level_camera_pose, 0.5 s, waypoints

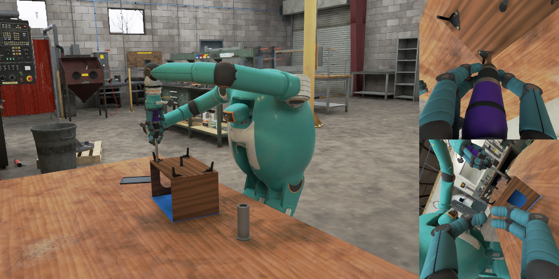R -243 339 1775, 37 0 -93, -54 82 -21, 6, tips 0 -12 129, 12 11 131, -12 11 130. L -228 267 1499, -3 100 4, -33 3 -94, 20, tips 0 19 144, 12 -20 146, -12 -17 146. Base. Camera 1319, -1 20 98, 100 3 0
R439585694537500407446582479006t500500500i500500500m500500500 L443567625497600504467503406020t500500500i500500500m500500500 B500500500

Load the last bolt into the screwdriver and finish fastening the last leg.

L443567625497600504468503405006t500472486i500526488m500520491
